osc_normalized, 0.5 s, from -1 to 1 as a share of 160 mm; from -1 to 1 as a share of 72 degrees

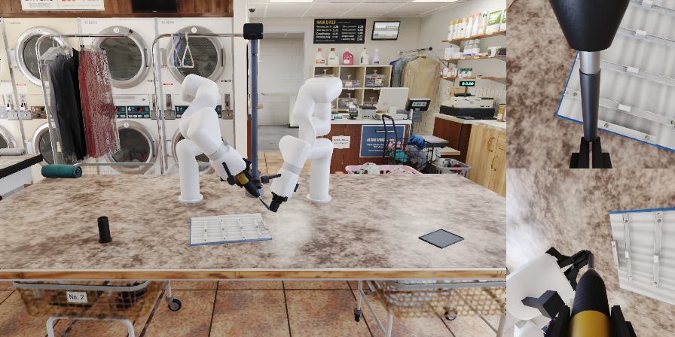R 498 -45 247, -36 55 -75, -9 -82 -56, 36. L 439 79 115, 19 -41 -89, -91 -42 0, 2. Camera 1715 -6 627, -96 0 -27, 0 100 0

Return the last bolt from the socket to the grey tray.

[0.030, -0.045, 0.071, 0.000, 0.000, 0.000, 0.98, 0.000, 0.000, 0.000, 0.000, 0.000, 0.000, 1.00]
